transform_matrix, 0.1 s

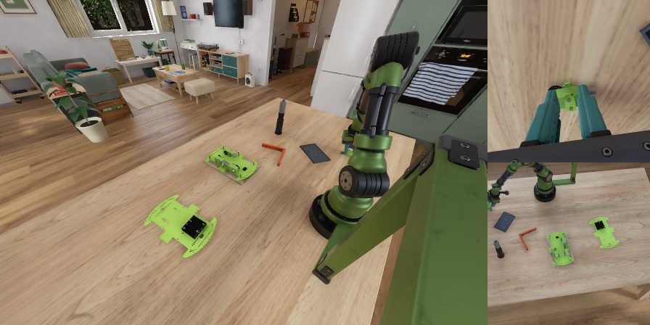R 80 -396 47, -10 -31 -95, 92 34 -21, 25. Camera 37 439 553, 50 -54 -67, -73 -68 0
matrix: -0.390 0.915 -0.099 0.080 0.886 0.344 -0.310 -0.396 -0.250 -0.208 -0.946 0.047; gripper: 0.025

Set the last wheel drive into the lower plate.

matrix: -0.387 0.917 -0.097 0.078 0.888 0.342 -0.308 -0.399 -0.249 -0.205 -0.946 0.038
